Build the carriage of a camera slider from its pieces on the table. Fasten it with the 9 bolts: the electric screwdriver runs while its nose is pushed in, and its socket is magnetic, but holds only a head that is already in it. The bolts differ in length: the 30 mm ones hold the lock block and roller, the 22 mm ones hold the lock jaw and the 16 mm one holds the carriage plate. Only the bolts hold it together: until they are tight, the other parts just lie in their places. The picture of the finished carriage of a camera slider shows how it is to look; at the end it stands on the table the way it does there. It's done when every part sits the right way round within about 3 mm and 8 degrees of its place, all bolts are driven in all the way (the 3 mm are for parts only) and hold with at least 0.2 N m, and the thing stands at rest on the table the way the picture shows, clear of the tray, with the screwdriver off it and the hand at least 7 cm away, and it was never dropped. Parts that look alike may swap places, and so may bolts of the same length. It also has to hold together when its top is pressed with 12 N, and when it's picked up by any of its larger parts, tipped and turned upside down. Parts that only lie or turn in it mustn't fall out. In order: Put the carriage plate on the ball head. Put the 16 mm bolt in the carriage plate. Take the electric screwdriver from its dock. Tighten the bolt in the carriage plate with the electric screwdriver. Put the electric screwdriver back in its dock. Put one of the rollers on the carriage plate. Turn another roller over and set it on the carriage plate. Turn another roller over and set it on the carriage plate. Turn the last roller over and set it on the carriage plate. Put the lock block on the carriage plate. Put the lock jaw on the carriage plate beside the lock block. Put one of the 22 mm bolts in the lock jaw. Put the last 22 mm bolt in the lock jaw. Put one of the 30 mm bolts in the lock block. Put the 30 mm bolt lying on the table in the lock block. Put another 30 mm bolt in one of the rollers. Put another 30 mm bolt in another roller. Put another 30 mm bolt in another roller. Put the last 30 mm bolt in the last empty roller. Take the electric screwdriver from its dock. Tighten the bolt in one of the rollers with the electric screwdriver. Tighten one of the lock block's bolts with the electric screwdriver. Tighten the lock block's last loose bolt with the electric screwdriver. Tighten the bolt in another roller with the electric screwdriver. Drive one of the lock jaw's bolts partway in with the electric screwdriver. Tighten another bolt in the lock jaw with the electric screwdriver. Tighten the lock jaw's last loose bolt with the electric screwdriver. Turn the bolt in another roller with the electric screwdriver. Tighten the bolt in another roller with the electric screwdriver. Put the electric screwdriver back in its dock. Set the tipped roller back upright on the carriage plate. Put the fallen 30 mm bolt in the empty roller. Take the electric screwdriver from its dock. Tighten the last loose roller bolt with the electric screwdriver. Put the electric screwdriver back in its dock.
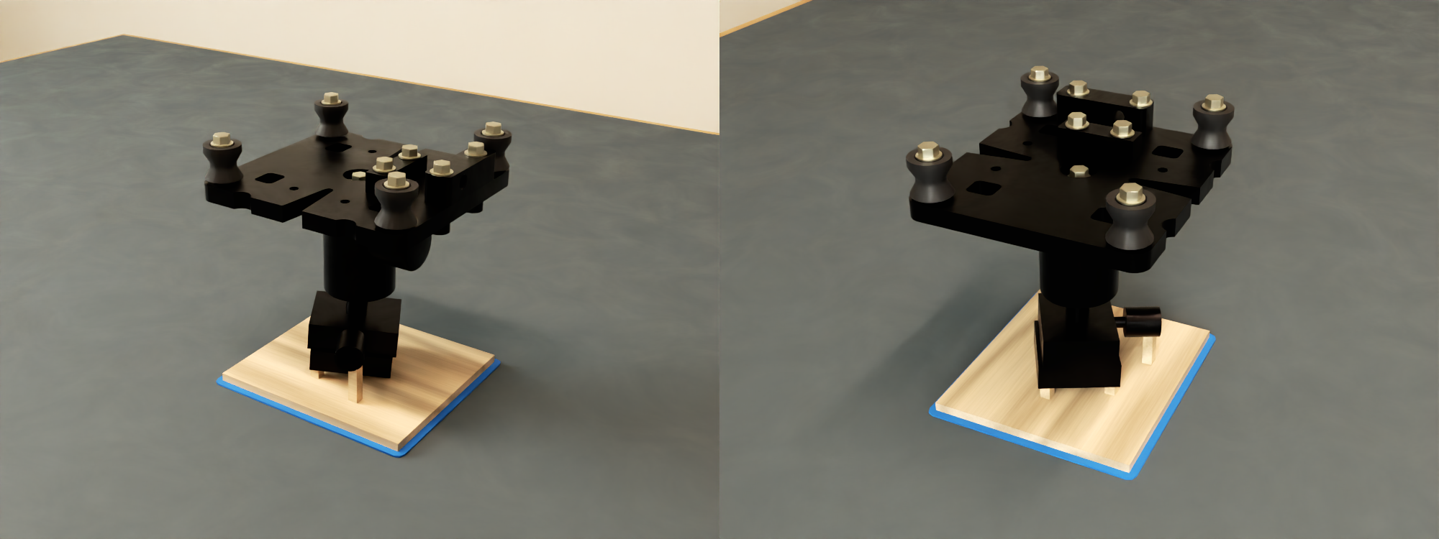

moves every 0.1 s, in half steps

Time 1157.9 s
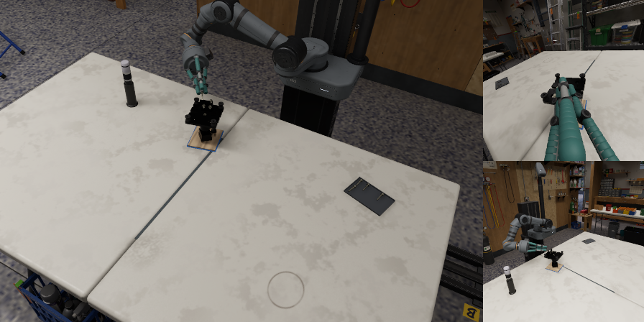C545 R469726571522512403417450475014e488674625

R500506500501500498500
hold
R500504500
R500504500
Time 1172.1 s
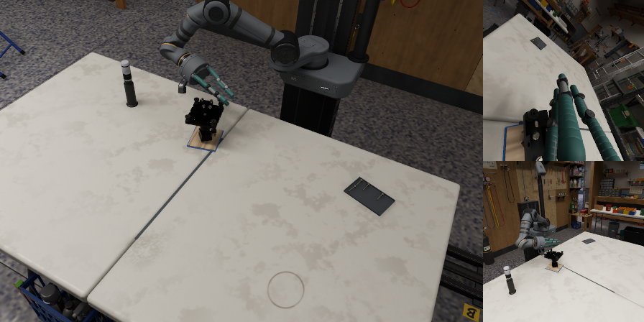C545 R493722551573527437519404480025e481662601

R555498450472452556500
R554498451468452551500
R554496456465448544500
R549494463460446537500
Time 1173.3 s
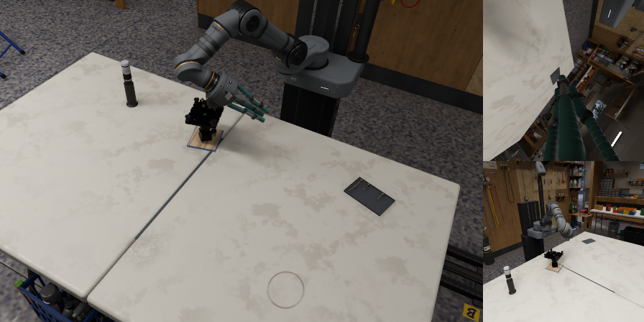C545 R524720529581559501518474595024e504651562

R543498473455440519500
R544498471456438517500
R545498469457438516500
R547502470458436511500
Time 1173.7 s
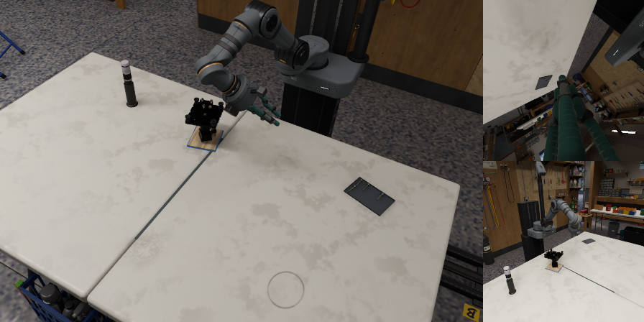C545 R534719522568571515472506596024e516647555

R546504472461434506500
R549506472464432501503
R549506472466430498500
R549506472467430493500
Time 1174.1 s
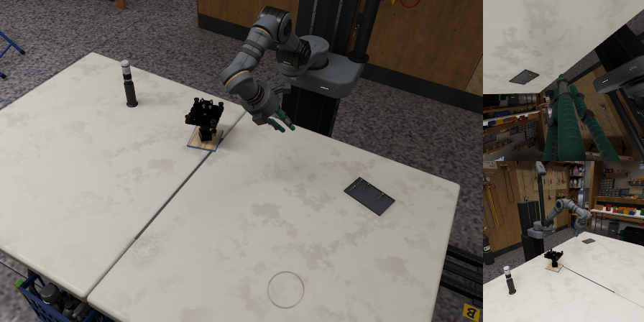C545 R544721516557577528429529564027e527648547

R548506473467430493496
R548508473468430494500
R550510473467430496500
R550512470467430496500
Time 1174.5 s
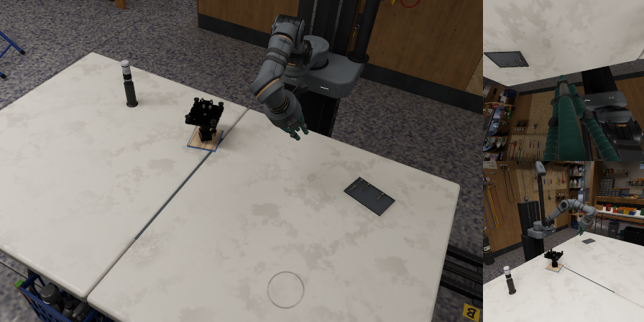C545 R555723510543583535410542512023e537650540

R548510469467430496500
R546510468468430494500
R547510470468430494500
R550512473468428494503
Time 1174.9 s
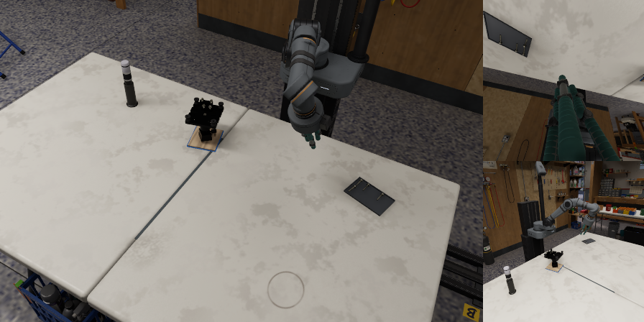C545 R565725503527590534421541455023e549650537

R556518474471428494500
R563526476474428493500
R568532479478426493496
R574536483481424493500
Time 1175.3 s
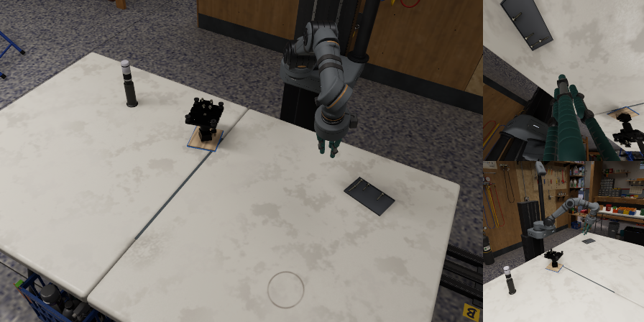C545 R579731499515595529461532414023e561650535

R581540485484424492500
R581542487484424492500
R580544486484424492500
R578544488483426494500
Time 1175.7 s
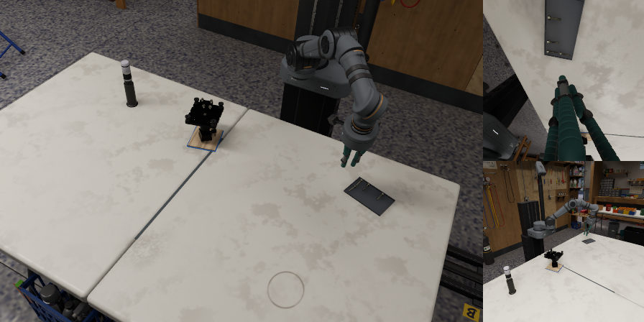C545 R596740496505597524517522404022e575654533

R578542485483426494500
R578540485484424492500
R581542485484424492500
R578542488484426492500
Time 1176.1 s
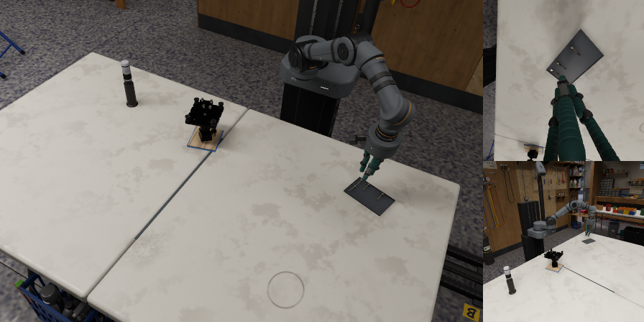C545 R614749493499599513567510427022e588657533

R573540489485432493500
R563534490485438493500
R554530489487446494500
R544526490490456494500
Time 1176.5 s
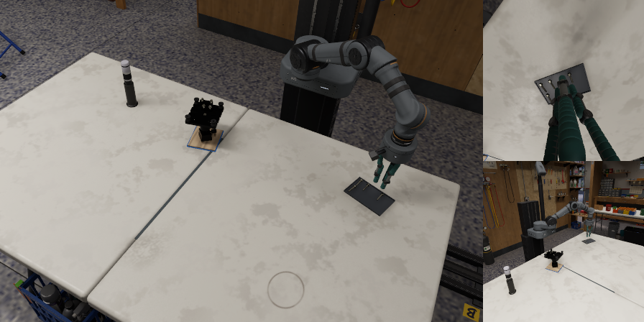C545 R627757491499600503593502463022e597661534

R531524491493468496500
R520524494495480497500
R509526496
R501524498498498499500
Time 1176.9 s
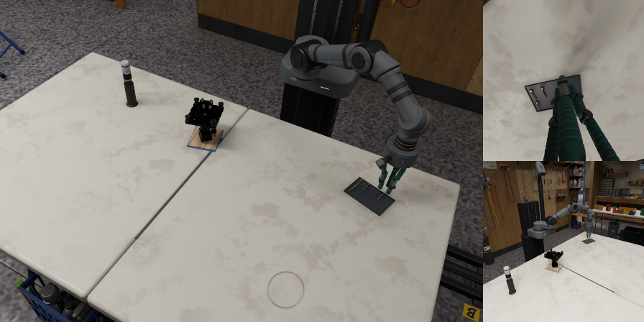C545 R631762490500600501597500475022e600664534

R500512500
hold
hold
hold
hold
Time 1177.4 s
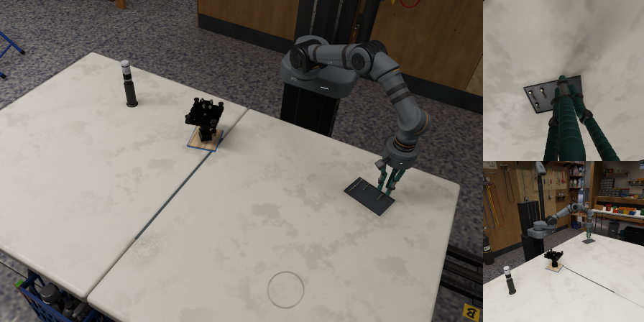C545 R631763490501600500597500475022e600665534

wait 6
R498506499
R498516499
R498522499499500502500
R498522499
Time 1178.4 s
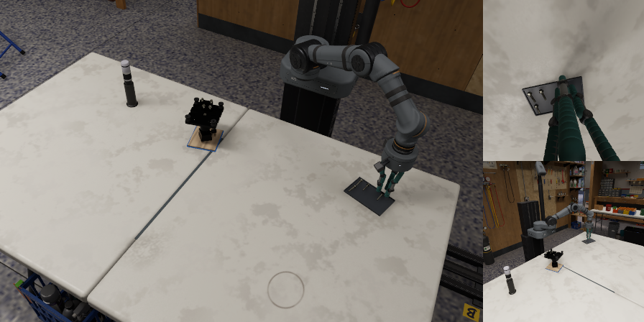C545 R630766489500600500597500475022e600667533

R500516500
hold
hold
R500500500500502500479
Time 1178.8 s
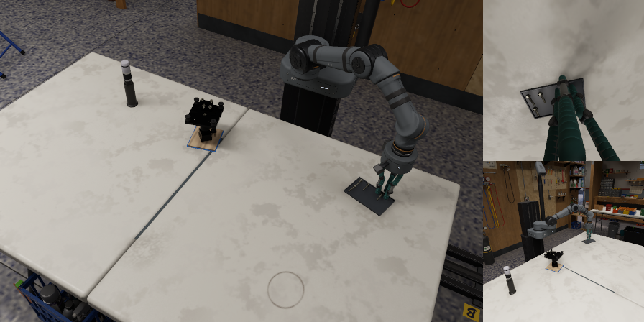C545 R630768489500600500597500475022e600668533

hold
hold
hold
hold
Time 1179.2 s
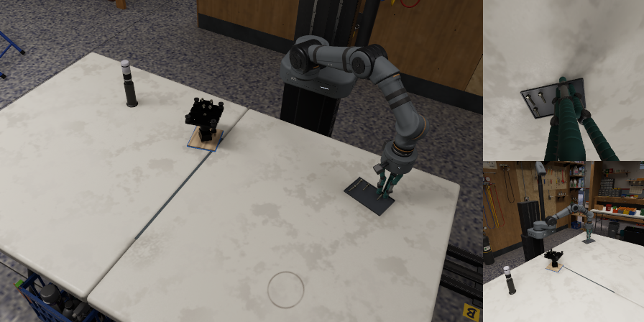C545 R630768489500600500597500474015e600668533

hold
hold
hold
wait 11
R498490499
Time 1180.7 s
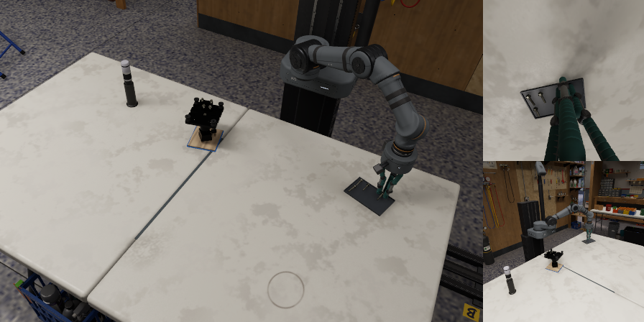C545 R630768489500600500597500474015e600668533

R497474501
R485466505500510504500
R468468513501526510500
R452470517500542514500
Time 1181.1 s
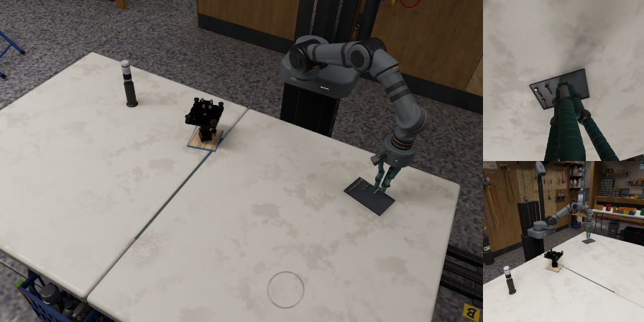C545 R626761491496600500592504462015e599663535

R438468520500552519500
R430462522501560522500
R420458523501568524500
R414456524500572526500
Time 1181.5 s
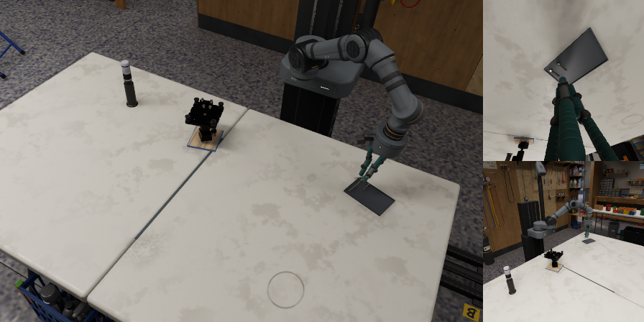C545 R610753496482598505564516425015e595657537

R412458527499572528500
R413460530496572528500
R413462530492572531500
R414464528489570533500
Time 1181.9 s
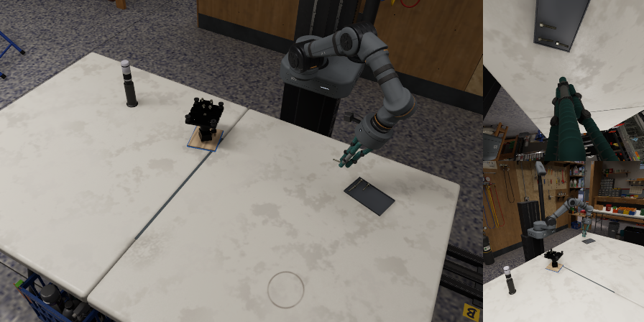C545 R591744502467594514513519403015e590652539

R414464528485568535500e476492508
R413466530481566538500
R412466532478566538500
R413468530478564538500
